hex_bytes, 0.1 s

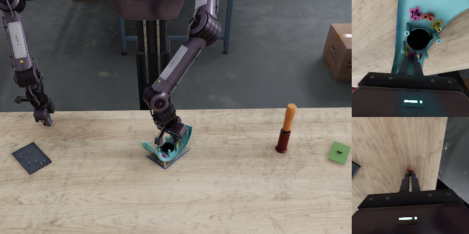R -547 1159 1282, 2 98 18, -3 -18 98, 6. L 4 1123 1150, 22 91 34, -84 0 54, 13. Base. Camera 1176, 0 66 75, 100 0 0

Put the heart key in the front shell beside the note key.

8068057DD800800800FFF7EB7FC7DD800800800CF6800800800
